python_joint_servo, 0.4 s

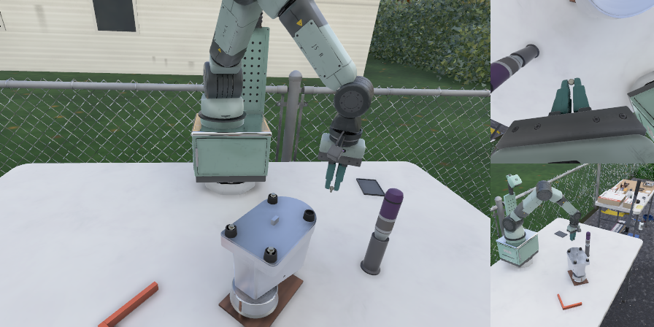R joints -8 40 36 110 -27 43 -98, 350 241 200, -9 2 -100, -39 -92 2, 11. Camera 923 -43 551, -89 10 -45, 9 100 4
arm.servo_j([-0.144, 0.690, 0.636, 1.918, -0.463, 0.758, -1.704])
arm.gripper.move(0.011)

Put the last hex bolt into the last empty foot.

arm.servo_j([-0.154, 0.563, 0.506, 1.922, -0.645, 0.744, -1.663])
arm.gripper.move(0.000)
